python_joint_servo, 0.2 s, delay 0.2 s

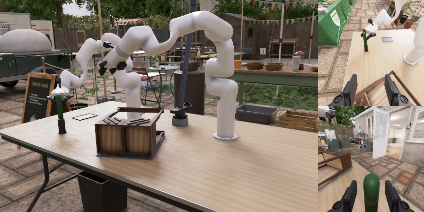R joints -83 24 35 125 70 80 -143, 503 -500 199, 64 76 -12, 76 -65 0, 58. L joints 14 6 18 100 53 59 94, 489 -96 387, -7 -78 -62, -100 9 0, 58. Camera 1466 958 544, -77 -59 -23, -60 80 -3
right.servo_j([-1.453, 0.416, 0.604, 2.180, 1.215, 1.397, -2.491])
right.gripper.move(0.058)
left.servo_j([0.241, 0.105, 0.322, 1.749, 0.919, 1.022, 1.643])
left.gripper.move(0.058)

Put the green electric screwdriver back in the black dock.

right.servo_j([-1.469, 0.420, 0.588, 2.167, 1.191, 1.421, -2.486])
